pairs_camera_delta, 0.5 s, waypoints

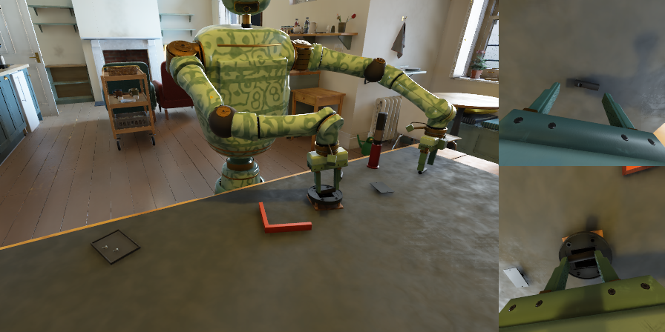R 246 66 886, 13 89 43, -98 17 -6, 48. L 687 -5 1094, 1 91 41, 78 -26 56, 80. Base. Camera 1252, -1 -91 -41

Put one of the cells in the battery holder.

R: position x=+0 y=+11 z=+5 rotation rx=+0.1 ry=+0.0 rz=+0.0 grip=-4 | L: position x=+0 y=+0 z=+1 rotation rx=+0.0 ry=+0.2 rz=+0.1 | base forward=+0 left=+0 turn_left=+0.0
